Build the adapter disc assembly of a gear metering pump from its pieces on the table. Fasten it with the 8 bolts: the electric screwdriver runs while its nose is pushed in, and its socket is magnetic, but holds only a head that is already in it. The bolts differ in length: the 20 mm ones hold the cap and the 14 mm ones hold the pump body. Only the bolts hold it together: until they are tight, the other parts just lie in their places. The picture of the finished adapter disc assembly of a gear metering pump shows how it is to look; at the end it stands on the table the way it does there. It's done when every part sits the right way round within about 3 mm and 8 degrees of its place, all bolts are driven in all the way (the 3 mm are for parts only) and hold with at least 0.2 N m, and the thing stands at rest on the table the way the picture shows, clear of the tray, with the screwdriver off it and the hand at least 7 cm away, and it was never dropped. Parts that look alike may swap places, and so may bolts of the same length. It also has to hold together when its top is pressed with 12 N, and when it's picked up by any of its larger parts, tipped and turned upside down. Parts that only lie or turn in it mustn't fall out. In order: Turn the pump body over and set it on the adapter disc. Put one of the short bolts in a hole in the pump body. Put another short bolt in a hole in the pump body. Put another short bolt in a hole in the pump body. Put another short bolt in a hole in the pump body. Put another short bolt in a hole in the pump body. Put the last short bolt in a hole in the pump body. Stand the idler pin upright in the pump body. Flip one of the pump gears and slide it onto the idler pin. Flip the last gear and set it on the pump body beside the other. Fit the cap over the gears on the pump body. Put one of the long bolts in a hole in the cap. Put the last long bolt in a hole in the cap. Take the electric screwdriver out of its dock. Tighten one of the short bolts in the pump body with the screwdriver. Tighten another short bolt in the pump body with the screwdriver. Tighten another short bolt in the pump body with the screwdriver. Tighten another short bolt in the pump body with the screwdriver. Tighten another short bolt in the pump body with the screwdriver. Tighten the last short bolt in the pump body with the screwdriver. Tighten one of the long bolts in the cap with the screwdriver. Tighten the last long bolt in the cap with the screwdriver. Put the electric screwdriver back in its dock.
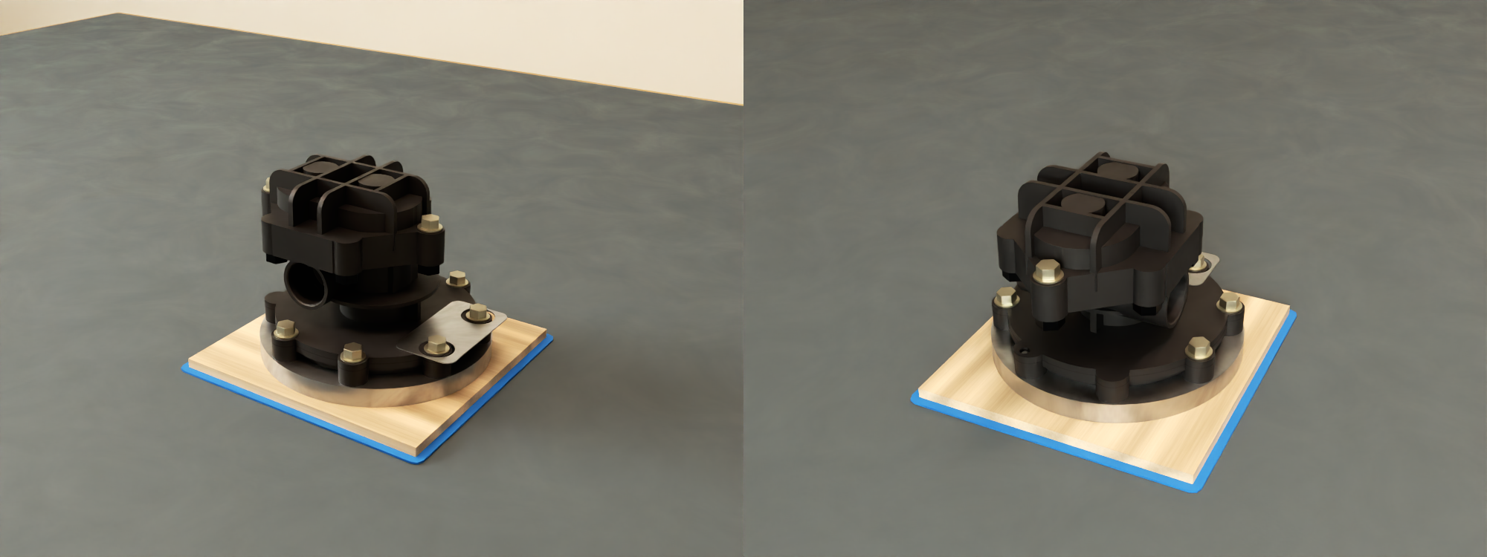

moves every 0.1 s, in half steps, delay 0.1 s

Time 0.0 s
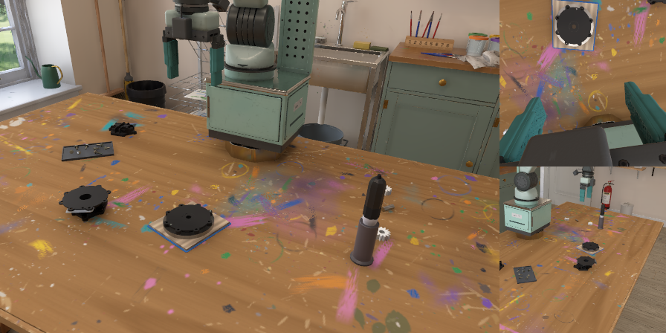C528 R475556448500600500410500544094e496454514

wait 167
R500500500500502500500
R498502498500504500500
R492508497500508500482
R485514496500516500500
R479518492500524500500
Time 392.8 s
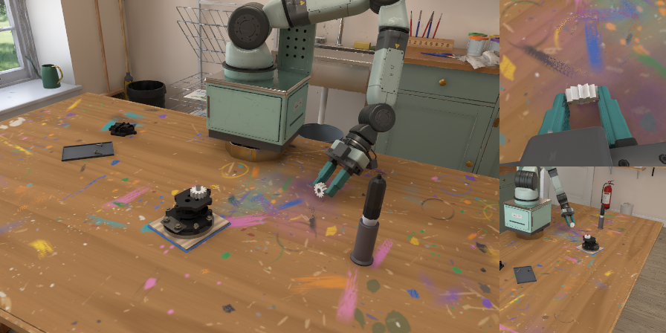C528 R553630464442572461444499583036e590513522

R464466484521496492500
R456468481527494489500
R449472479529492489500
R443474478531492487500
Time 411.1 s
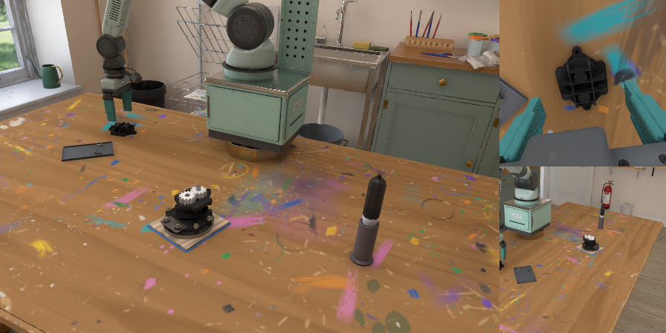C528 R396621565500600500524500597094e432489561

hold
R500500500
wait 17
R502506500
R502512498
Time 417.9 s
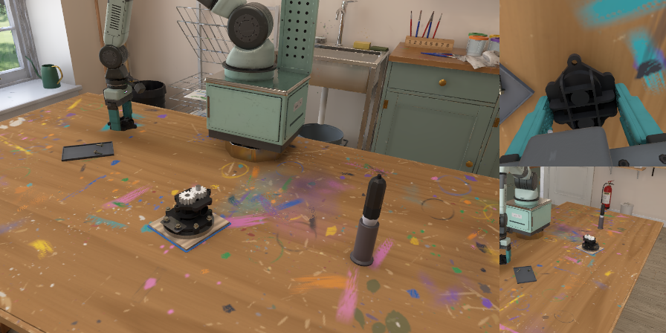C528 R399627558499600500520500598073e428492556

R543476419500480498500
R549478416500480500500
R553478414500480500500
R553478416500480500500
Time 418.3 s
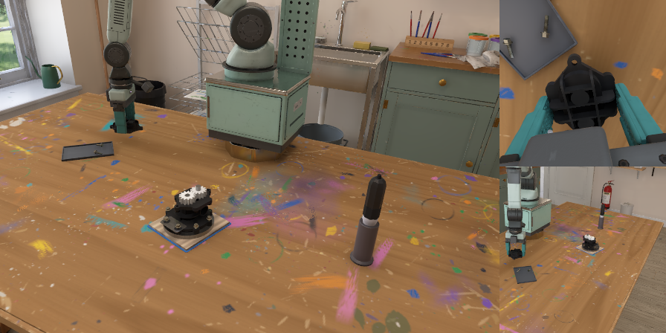C528 R410621537500600500504500600073e432485542

R554478420500480500500
R556478421500480498500
R558476423498478498500
R560476423498478500500
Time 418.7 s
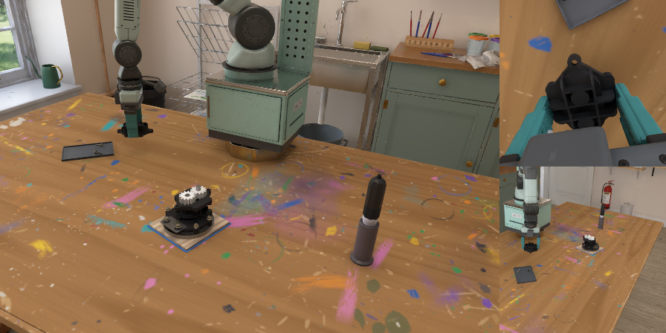C528 R422616519500600500488500599073e439478527

R560478421500478500500
R559478415500478500500
R553478416500478500500
R549478416500476498500
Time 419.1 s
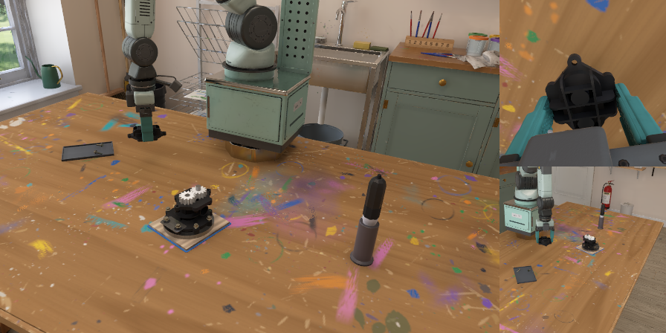C528 R435611502499600500472500596073e450473513

R547480414500476498500
R547486414500478500500
R547488414500478500500
R547488414498478500500
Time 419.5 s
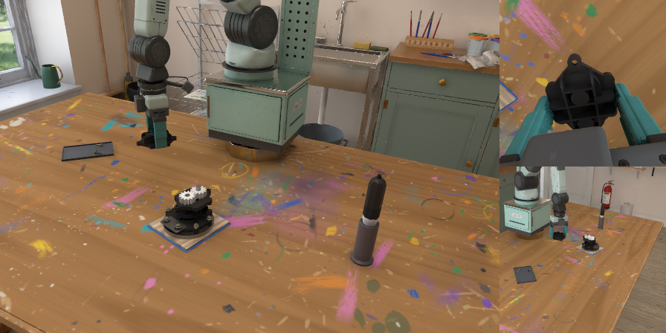C528 R446607483500600500455500589073e461470501

R549490412498478500500
R547494414500478500500
R549500412500478498500
R547504412500480498500e524518461
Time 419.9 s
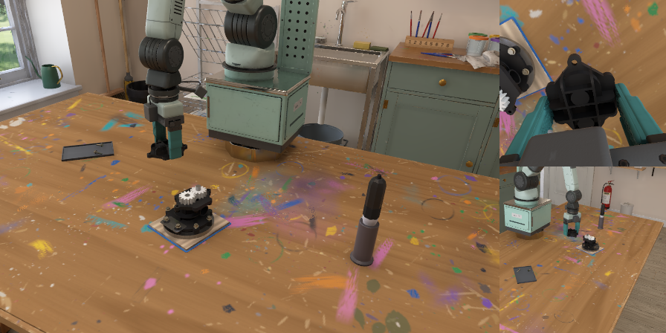C528 R457605464500600500440500580073e471471492

R548506410500480500500
R547508416500482500500
R546512427498484500500
R540512439498486500500
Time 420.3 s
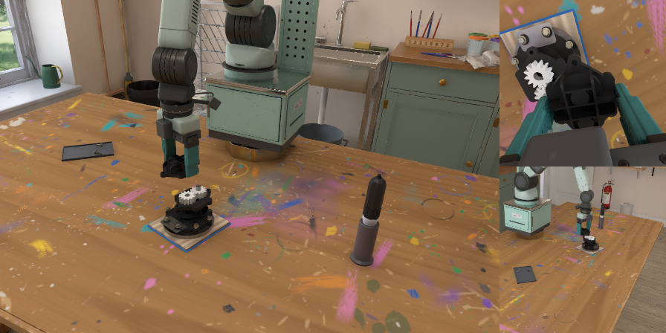C528 R467607445500600500430500571073e477475483

R533510454500488500500
R523510471500492500500
R512508485
R503506494
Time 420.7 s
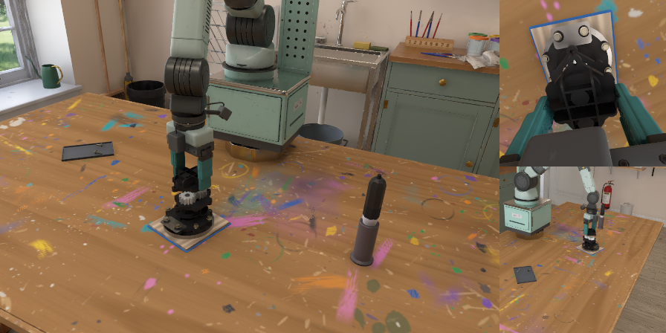C528 R474609436500600500424500565073e482480476

hold
hold
hold
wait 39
R500504500495500494500
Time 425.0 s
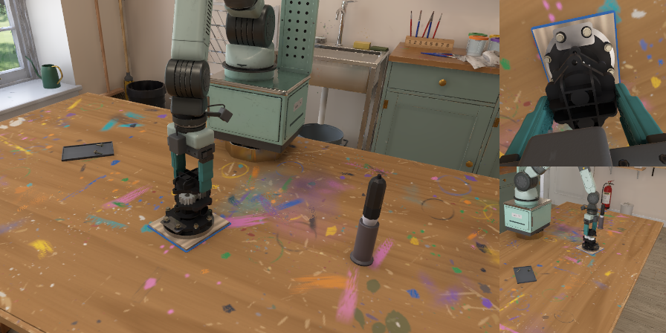C528 R474610436500600500424500565073e482480476

R500508500493500491500
R498510502491500489500
R498508502491498489500
R498508500491498491500
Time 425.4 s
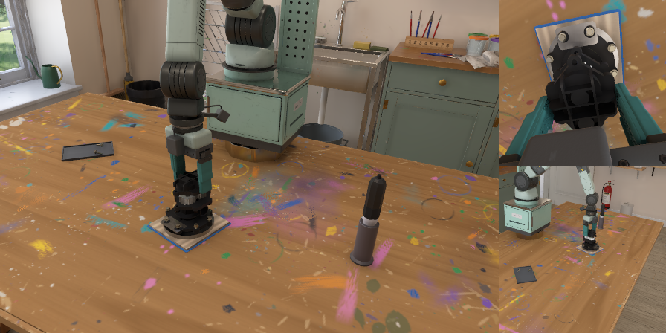C528 R474611436506600495425507565073e476481477

R498508502491500491500
R500508502491502489500
R500508500491500489500
R500508500
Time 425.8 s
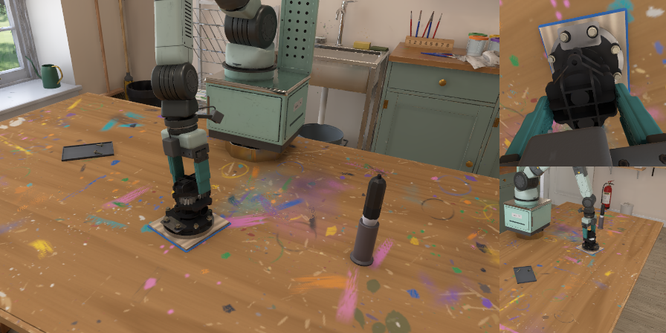C528 R474613436512599489425516564073e467483481

R500506500
R502504498
R502502498
R504500496
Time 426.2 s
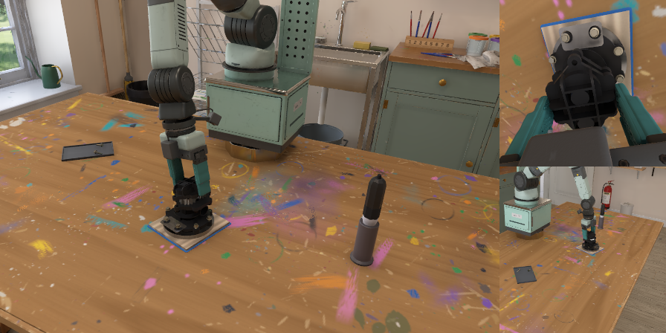C528 R474614436516598486426521563073e463485481

R504500496
R504500498505500506500
R502502498509500511500
R500502498511500513500
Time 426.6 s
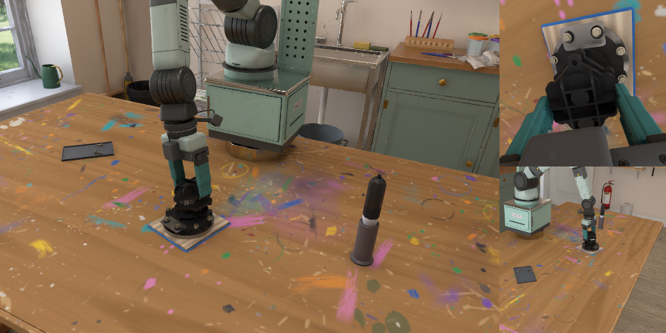C528 R474615436514598488425519564073e466484480

R500500500512500515500
R500500500509500513500
R500502500509500511500
R500502500507500507500
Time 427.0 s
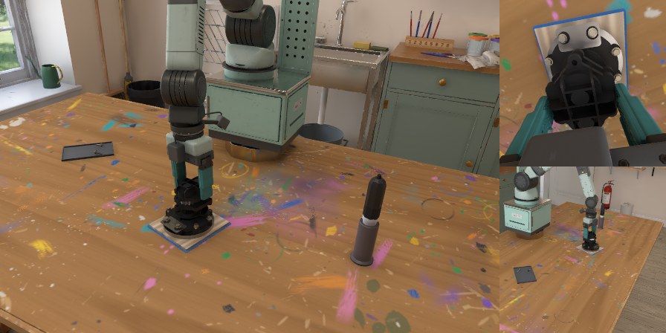C528 R474615435504600496424506565073e478484474

R500502500505500506500
R498506500
R500508500
R500508500
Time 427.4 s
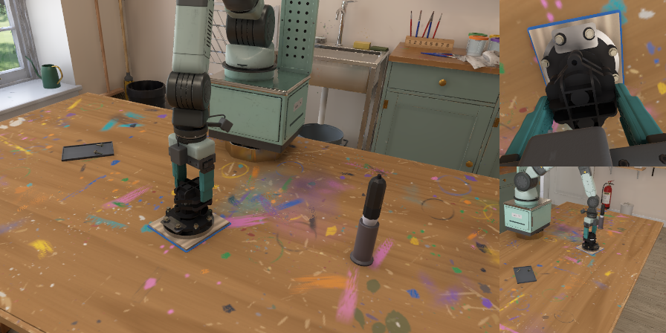C528 R474616435500600500424500565073e482485472

R500500500
hold
hold
hold
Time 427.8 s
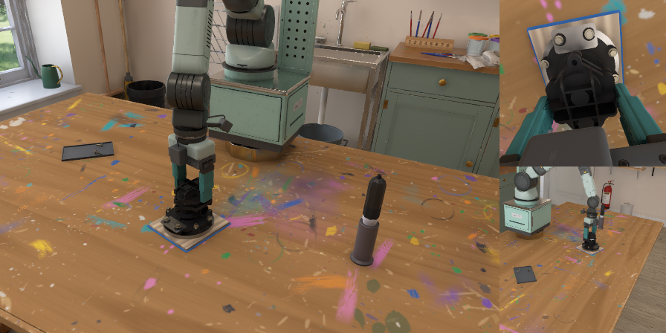C528 R474616436500600500424500565073e482485472

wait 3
R500502500
hold
hold
R500504500
hold
hold
R500502502
hold
R502504500
R502504498
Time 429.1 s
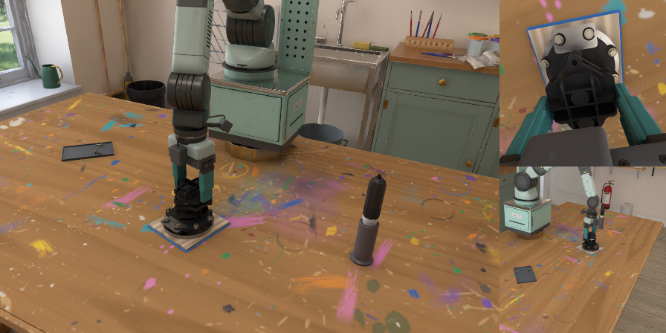C528 R474616436500600500424500565073e482485472

hold
R500502498
hold
R498504498
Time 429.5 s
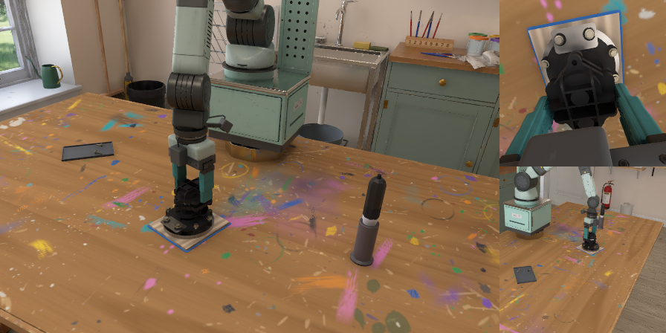C528 R474616435500600500424500565073e482485472

R496502498
R496502500
hold
R498502502
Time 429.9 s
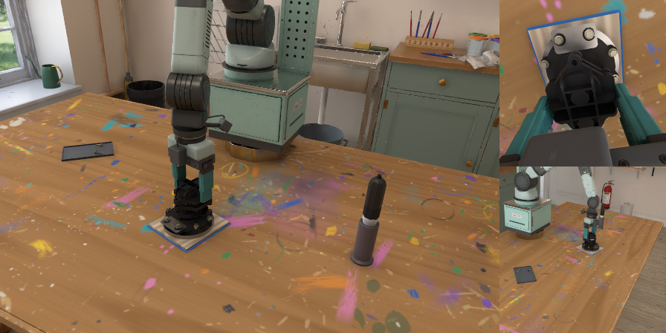C528 R474616435501600500424500565073e481485472

hold
R498504504
R500504504
R502502502
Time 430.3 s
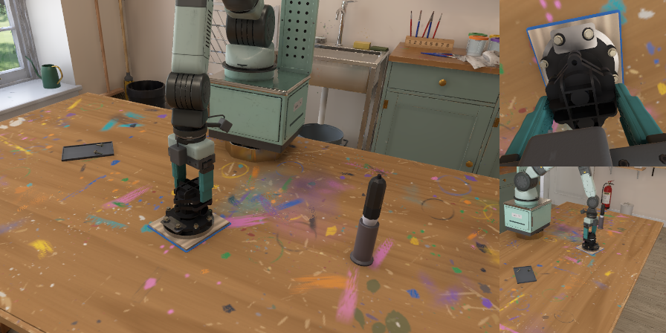C528 R474616436500600500424500565073e482485472

R504504502
hold
R504504500
hold
